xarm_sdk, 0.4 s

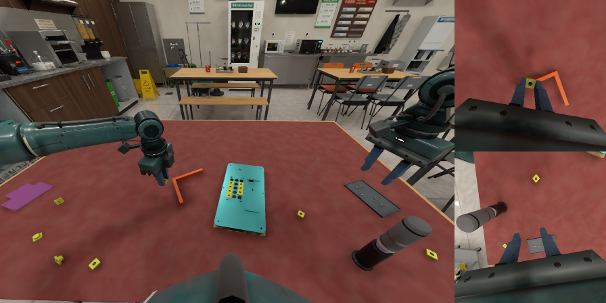R 394 -373 217, 0 0 -100, 93 36 0, 40. L 463 227 102, 0 7 -100, 99 -15 -1, 19. Base. Camera 116 2 496, 79 2 -61, 2 -100 0
right.set_servo_cartesian([394.1, -372.9, 216.5, -179.9, 0.2, 110.8])
right.set_gripper_position(312)
left.set_servo_cartesian([462.6, 227.2, 101.7, -179.5, -4.2, 81.5])
left.set_gripper_position(144)
base.move(0.0, 0.0, 0.0)

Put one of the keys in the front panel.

right.set_servo_cartesian([364.7, -437.5, 169.3, -179.9, 0.6, 90.4])
left.set_servo_cartesian([473.5, 143.1, 101.2, -179.9, -5.8, 81.6])
left.set_gripper_position(91)
base.move(-0.2, 0.0, 0.0)
